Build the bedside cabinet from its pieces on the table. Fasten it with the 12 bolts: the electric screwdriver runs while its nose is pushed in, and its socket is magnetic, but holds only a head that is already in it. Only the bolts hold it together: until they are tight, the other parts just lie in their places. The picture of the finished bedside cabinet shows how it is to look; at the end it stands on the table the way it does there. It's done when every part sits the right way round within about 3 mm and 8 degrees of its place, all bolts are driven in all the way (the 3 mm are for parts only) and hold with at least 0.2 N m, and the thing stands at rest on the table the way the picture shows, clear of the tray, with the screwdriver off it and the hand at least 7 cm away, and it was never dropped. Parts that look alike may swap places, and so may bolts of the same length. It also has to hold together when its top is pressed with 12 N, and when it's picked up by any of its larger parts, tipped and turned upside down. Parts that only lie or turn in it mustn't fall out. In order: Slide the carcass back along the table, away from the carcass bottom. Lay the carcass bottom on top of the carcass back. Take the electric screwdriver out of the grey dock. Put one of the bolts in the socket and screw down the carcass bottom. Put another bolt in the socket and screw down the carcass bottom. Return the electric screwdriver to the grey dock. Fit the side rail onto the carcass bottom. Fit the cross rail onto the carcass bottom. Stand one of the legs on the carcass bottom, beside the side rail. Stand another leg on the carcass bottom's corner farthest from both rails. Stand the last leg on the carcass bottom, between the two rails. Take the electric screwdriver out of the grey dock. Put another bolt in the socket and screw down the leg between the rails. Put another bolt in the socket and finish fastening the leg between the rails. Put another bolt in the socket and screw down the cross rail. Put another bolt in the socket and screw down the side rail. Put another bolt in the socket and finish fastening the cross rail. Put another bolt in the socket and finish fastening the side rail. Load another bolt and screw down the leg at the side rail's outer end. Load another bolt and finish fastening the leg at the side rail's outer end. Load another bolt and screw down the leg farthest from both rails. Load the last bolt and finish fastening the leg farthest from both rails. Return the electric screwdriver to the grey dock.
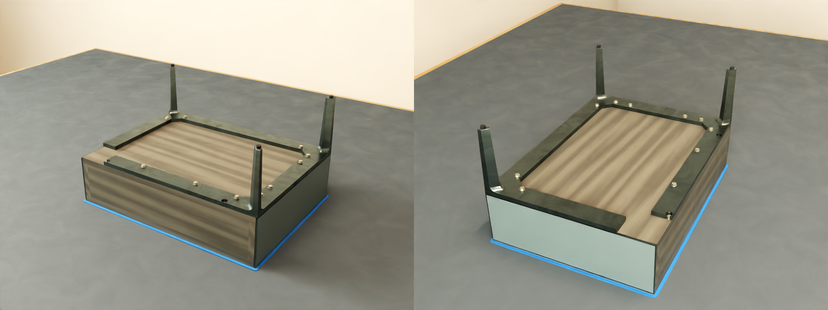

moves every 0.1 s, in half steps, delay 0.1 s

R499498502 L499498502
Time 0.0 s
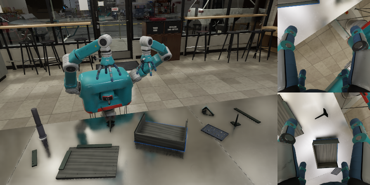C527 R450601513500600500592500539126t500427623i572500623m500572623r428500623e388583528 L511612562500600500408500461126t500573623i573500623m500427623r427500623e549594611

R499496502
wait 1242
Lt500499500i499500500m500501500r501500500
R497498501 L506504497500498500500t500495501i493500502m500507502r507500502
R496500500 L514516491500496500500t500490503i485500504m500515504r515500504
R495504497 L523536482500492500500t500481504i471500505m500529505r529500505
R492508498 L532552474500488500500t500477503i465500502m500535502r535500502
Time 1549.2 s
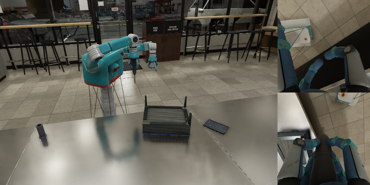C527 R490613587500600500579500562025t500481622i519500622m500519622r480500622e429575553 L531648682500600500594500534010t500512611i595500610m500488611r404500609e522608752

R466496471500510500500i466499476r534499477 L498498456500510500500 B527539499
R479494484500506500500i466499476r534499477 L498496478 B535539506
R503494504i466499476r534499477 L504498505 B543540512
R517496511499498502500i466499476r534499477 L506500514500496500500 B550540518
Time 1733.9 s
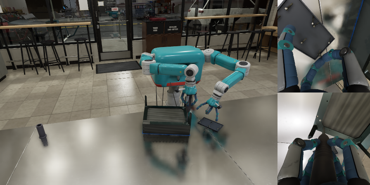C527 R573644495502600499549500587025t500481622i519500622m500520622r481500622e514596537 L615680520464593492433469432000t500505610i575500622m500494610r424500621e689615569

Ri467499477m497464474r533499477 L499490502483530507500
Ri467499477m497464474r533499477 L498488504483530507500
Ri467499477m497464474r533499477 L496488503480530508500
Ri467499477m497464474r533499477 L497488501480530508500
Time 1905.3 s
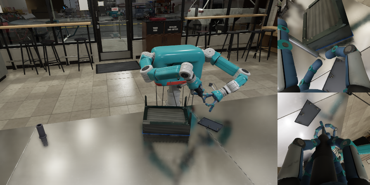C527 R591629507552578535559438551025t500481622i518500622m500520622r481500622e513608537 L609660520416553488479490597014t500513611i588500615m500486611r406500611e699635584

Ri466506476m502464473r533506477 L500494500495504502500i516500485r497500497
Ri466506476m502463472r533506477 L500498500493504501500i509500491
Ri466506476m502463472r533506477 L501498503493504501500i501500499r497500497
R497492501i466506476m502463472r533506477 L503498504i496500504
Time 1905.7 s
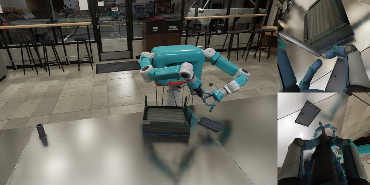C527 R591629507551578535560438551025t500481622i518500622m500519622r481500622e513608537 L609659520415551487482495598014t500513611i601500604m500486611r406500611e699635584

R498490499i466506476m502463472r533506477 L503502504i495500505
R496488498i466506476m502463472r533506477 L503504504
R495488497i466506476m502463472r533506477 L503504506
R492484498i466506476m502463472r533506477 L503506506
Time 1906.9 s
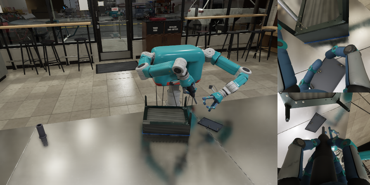C527 R572626502541587526570452553025t500481622i518500622m500519622r481500622e502603537 L612666522422561484456465583014t500513611i596500608m500486611r406500610e702630584

R408510490487506525500i466506476m502463472r533506477 L500508504552458491500m500501500r498500498
R407510488484506526500i466506476m502463472r533506477 L502508505552458491500t500499500
R409512484487508525500i466506476m502463472r533506477 L503508504552458491500
R412510483487508525500i466506476m502463472r533506477 L502508501550456490500
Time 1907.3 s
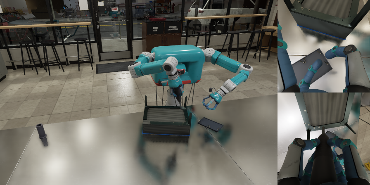C527 R554629498527595515579469553025t500481622i518500622m500519622r481500622e492601539 L612668523430570486435445552013t500513611i596500608m500487611r406500611e701625581

R413510486485506524500i466506476m502463472r533506477 L501508503548454491500
R413510489485506524500i466506475m502463472r533506476e452488518 L500508504543450491500r498500498
R419510492488506523500i466506475m502463472r533506476 L500508504540446489500
R440510494491506518500i466506476m502463473r533506477 L502508505536446487500
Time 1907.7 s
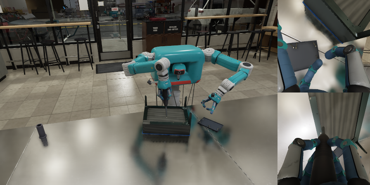C527 R534632495510599504585490551025t500481622i518500622m500519622r481500622e482599543 L613671523440579489420440504012t500513611i596500608m500487611r407500611e698620577

R464512495494504511500i466506476m502464473r533506477 L502510505535446489500r497500497
R483514498i466506476m502463473r533506477 L502510505537444490500t500499500m500501500
R496512503499500502500i466506476m502463472r533506477 L503508504538444488500
R501506503i466506475m502463472r533506476 L502508501538444488500e476478481
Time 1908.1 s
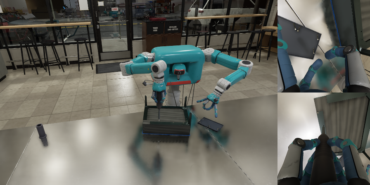C527 R527636493503600500587497549025t500481622i518500622m500520622r481500622e477600545 L613674524451587489424452455011t500512611i596500608m500487611r407500612e696615574

Ri466506476m502464473r533506477 L499510502535444489500
Ri466506476m502464473r533506477 L499510502532442487500m500501500r498500498
Ri466506476m502463473r533506477 L499510502527440487500
Ri466506476m502463472r533506477 L501510503523438487500r498500498
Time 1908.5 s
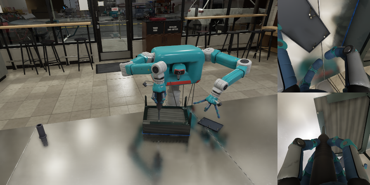C527 R527637493502600500587498549025t500481622i518500622m500520622r481500622e477600545 L614677524465593494454477414010t500512611i596500608m500488611r408500612e689610569

Ri466506475m502463472r533506476 L501510503523438487500r496500496
Ri466506476m502464473r533506477 L500508504523438485500t500499500
Ri466506476m502464473r533506477 L498508504522438484500
Ri466506476m502463473r533506477 L499510502516436486500
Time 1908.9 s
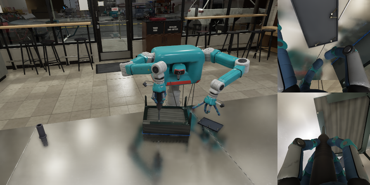C527 R527637493502600500587498549025t500481622i518500622m500520622r481500622e477600545 L614680524476597496492494400009t500511611i596500608m500489611r408500612e685609567

Ri466506475m502463472r533506476 L500510504512436486500
Ri466506475m502463472r533506476 L502508505511436483500m500501500
Ri466506476m502464473r533506477 L500508504509436482500
Ri466506476m502464473r533506477 L499510502508438484500
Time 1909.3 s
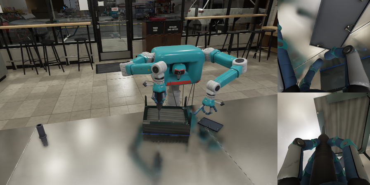C527 R527637493502600500587498549025t500481622i518500622m500520622r481500622e477600545 L614683524491600497545502411008t500511611i596500608m500489611r408500612e677607563

Ri466506476m502463473r533506477 L499508502506444488500
Ri466506475m502463472r533506476 L501506503506458489500
Ri466506475m502463472r533506476 L501504503504474493500
Ri466506476m502464473r533506477 L498500504502488496500
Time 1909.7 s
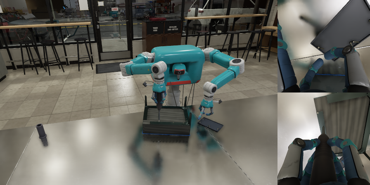C527 R527637493503600500587498549025t500481622i518500622m500520622r481500622e477600545 L614685524499600500571501430008t500511611i596500608m500490611r408500612e673608562

Ri466506476m502464473r533506477
Ri466506476m502463473r533506477
Ri466506475m502463472r533506476
Ri466506475m502463472r533506476
Ri466506476m502464473r533506477
Ri466506476m502464473r533506477
Ri466506476m502463473r533506477
Ri466506475m502463472r533506476
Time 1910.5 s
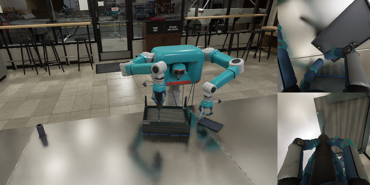C527 R527637493503600500587498549025t500481622i518500622m500520622r481500622e477600545 L614685524500600501572501431008t500511611i596500608m500490611r408500612e672608561

Ri466506475m502463472r533506476
Ri466506476m502464473r533506477
Ri466506476m502464473r533506477
Ri466506476m502463473r533506477
Ri466506475m502463472r533506476
Ri466506475m502463472r533506476
Ri466506476m502464473r533506477
Ri466506476m502464473r533506477
Ri466506476m502463473r533506477
Ri466506475m502463472r533506476
Ri466506475m502463472r533506476
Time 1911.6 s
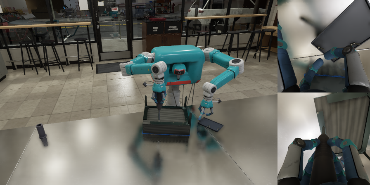C527 R527637493503600500587498549025t500481622i518500622m500520622r481500622e477600545 L614685524500600501572501431008t500511611i596500608m500490611r408500612e672608561

Ri466506476m502464473r533506477
Ri466506476m502464473r533506477
R501496503i466506476m502463473r533506477
R503500504i466506475m502463472r533506476
R504500505i466506475m502463472r533506476
R503498504i466506476m502464473r533506477
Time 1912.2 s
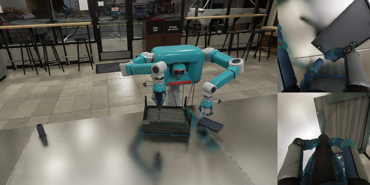C527 R527638493503600500587498549025t500481622i518500622m500520622r481500622e477600545 L614685524500600501572501431008t500511611i596500608m500490611r408500612e672608561

R503498504i466506476m502464473r533506477
R500498504i466506476m502463473r533506477
R500498504i466506475m502463472r533506476
R501500503i466506475m502463472r533506476
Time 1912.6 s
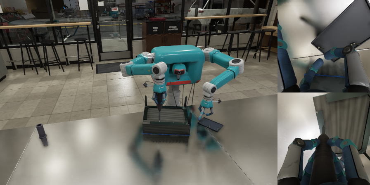C527 R528638494503600500587498549025t500481622i518500622m500520622r481500622e477601545 L614685524500600501572501431008t500511611i596500608m500490611r408500612e672608561

R501502503i466506476m502464473r533506477
R499496502i466506475m502464473r533506477
R499494502i466506476m502464473r533506477
Ri466506475m502463472r533506476
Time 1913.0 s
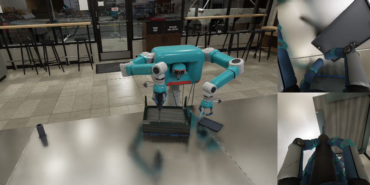C527 R528638494502600500587498549025t500481622i518500622m500520622r481500622e477601545 L614685524500600500572500431008t500511611i596500608m500490611r408500612e672608561

Ri466506476m502463473r533506477
Ri466506476m502464473r533506477
Ri466506476m502464473r533506477
Ri466506476m502463473r533506477
Ri466506475m502463472r533506477
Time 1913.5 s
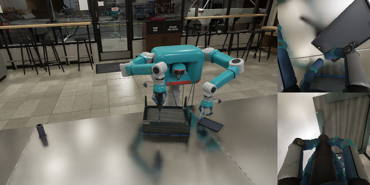C527 R528638494502600500587498549025t500481622i518500622m500520622r481500622e477601545 L614685524500600501572501431008t500511611i596500608m500490611r408500612e672608561

Ri466506475m502463472r533506476
Ri466506476m502464473r533506477
Ri466506475m502464473r533506477
Ri466506476m502464473r533506477
R499492502i466506475m502463472r533506477
R499488502i466506475m502463472r533506477
R499486502i466506476m502463473r533506477
Ri466506475m502464473r533506477
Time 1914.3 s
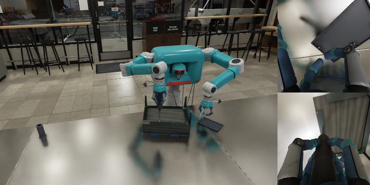C527 R528637494502600500587498549025t500481622i518500622m500520622r481500622e477600545 L614685524500600501572501431008t500511611i596500608m500490611r408500612e672608561

Ri466506475m502464473r533506477
Ri466506475m502463472r533506476
R501494503i466506475m502463472r533506477
Ri466506476m502464473r533506477
Ri466506475m502464473r533506477
Ri466506476m502464473r533506477
Ri466506475m502463472r533506477
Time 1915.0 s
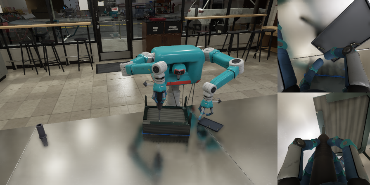C527 R528637494503600500587498549025t500481622i518500622m500520622r481500622e477600545 L614685524500600501572501431008t500511611i596500608m500490611r408500612e672608561

Ri466506475m502463472r533506477
Ri466506476m502464473r533506477
Ri466506475m502464473r533506477
Ri466506475m502464473r533506477
Ri466506475m502463472r533506477
Ri466506475m502463472r533506477
Ri466506475m502464473r533506477
Ri466506475m502464473r533506477
Ri466506475m502464473r533506477
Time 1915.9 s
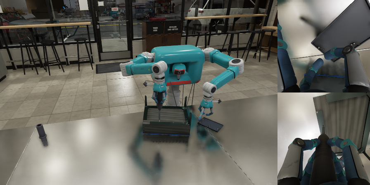C527 R528637494503600500587498549025t500481622i518500622m500520622r481500622e477600545 L614685524500600501572501431008t500511611i596500608m500490611r408500612e672608561

Ri466506475m502463472r533506477
Ri466506475m502463472r533506477
Ri466506475m502464473r533506477
Ri466506475m502464473r533506477
R499496502i466506475m502464473r533506477
R496498503i466506475m502463472r533506477
R495502502i466506475m502463472r533506477
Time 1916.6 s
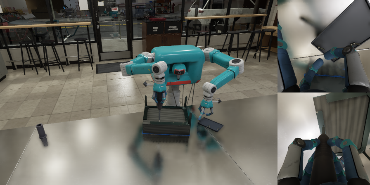C527 R528637494503600500587498549025t500481622i518500622m500520622r481500622e477600545 L614685524500600501572501431008t500511611i596500608m500490611r408500612e672608561

R496500503i466506475m502464473r533506477
R499498502i466506475m502464473r533506477
R501498503i466506475m502464473r533506477
Ri466506475m502463472r533506477
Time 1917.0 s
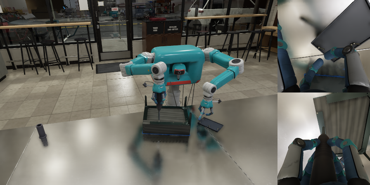C527 R527638494503600500587498549025t500481622i518500622m500520622r481500622e477601545 L614685524500600501572501431008t500511611i596500608m500490611r408500612e672608561

R501498503i466506475m502463472r533506477
R501500503i466506475m502464473r533506477
R500502504i466506475m502464473r533506477
R498502504i466506475m502464473r533506477
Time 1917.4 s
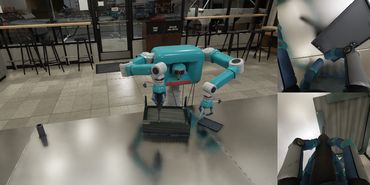C527 R527639494502600500587498549025t500481622i518500622m500520622r481500622e477601545 L614685524500600501572501431008t500511611i596500608m500490611r408500612e672608561

R499502502i466506475m502463472r533506477
R501502503i466506475m502463472r533506477
R501502503i466506475m502464473r533506477
R499500502i466506475m502464473r533506477
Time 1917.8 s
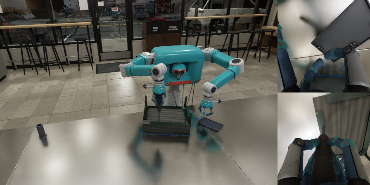C527 R527641494502600500587498549025t500481622i518500622m500520622r481500622e477602545 L614685524500600501572501431008t500511611i596500608m500490611r408500612e672608561

Ri466506475m502464473r533506477
Ri466506475m502464473r533506477
Ri466506475m502464473r533506477
Ri466506475m502464473r533506477
Ri466506475m502464473r533506477
Ri466506475m502464473r533506477
Ri466506475m502464473r533506477
Ri466506475m502464473r533506477
Ri466506475m502464473r533506477
R499504502i466506475m502464473r533506477
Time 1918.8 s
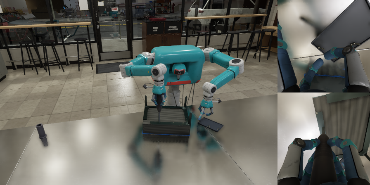C527 R527641494503600500587498549025t500481622i518500622m500520622r481500622e476602545 L614685524500600500572501431008t500511611i596500608m500490611r408500612e672608561

R501508503i466506475m502464473r533506477
R501508503i466506475m502464473r533506477
R499508502i466506475m502464473r533506477
Ri466506475m501464473r533506477
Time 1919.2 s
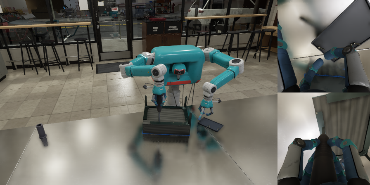C527 R527642494503600500587498549025t500481622i518500622m500520622r481500622e476603545 L614685524500600500572500431008t500511611i596500608m500490611r408500612e672608561

Ri466506475m502464473r533506477
Ri466506475m501464473r533506477
Ri466506475m501464473r533506477
Ri466506475m501464473r533506477e503516499
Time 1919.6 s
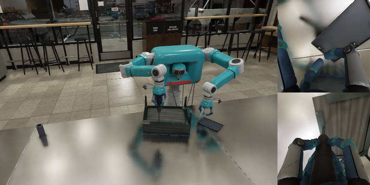C527 R527642494503600500587498549025t500481622i518500622m500520622r481500622e476603545 L614685525500600500572500431008t500511611i596500608m500490611r408500612e672608561

R500508500i466506475m501464473r533506477
Ri466506475m501464473r533506477
R499508502i466506475m501464474r533506477
R499510502i466506475m501464474r533506477
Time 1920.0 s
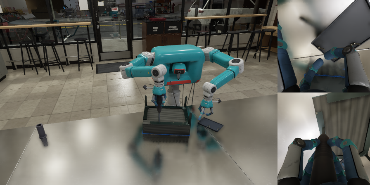C527 R527642494503600500587498549025t500481622i518500622m500520622r481500622e477604545 L614685525500600500572500431008t500511611i596500608m500490611r408500612e672607561

Ri466506475m501464473r533506477
Ri466506475m501464473r533506477
Ri466506475m501464473r533506477
R499510502i466506475m501464474r533506477
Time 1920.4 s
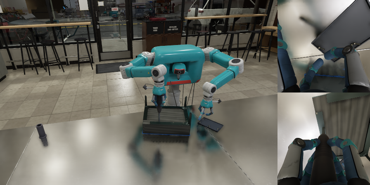C527 R527642494503600500587498549025t500481622i518500622m500520622r481500622e477605545 L614685525500600500572500431008t500511611i596500608m500490611r408500612e672607561

Ri466506475m501464474r533506477
R500510500i466506475m501464473r533506477
Ri466506475m501464473r533506477
R499512502i466506475m501464473r533506477
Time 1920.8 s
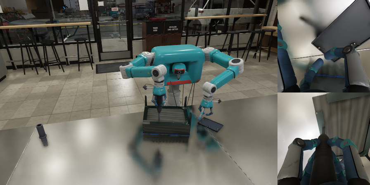C527 R527643494502600500587498549025t500481622i518500622m500519622r481500622e477605545 L614685525500600500572500431008t500511611i596500608m500490611r408500612e672607561

Ri466506475m501464473r533506477
Ri466506475m501464474r533506477
Ri466506475m501464474r533506477
Ri466506475m501464474r533506477
